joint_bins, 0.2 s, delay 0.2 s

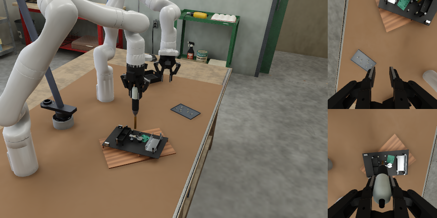R joints 19 32 -45 82 22 74 23, 389 20 259, -1 2 -100, 100 -4 -1, 31. L joints 10 15 -1 99 1 65 59, 451 259 251, 0 0 -100, -94 -34 0, 33. Camera 830 -972 829, -25 82 -51, 94 33 6

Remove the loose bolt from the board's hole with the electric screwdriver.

126 133 116 127 135 133 169 62 128 128 128 128 128 128 128 98
